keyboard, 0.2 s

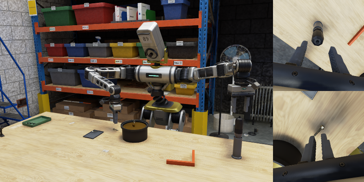R -153 537 1450, -3 100 -2, -38 0 93, 14. L 482 353 1070, 0 100 0, -100 0 -9, 50. Base. Camera 602, -1 23 97, 100 3 0

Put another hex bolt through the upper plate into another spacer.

R> a3 f2 w2 k2 q14 j3 z7
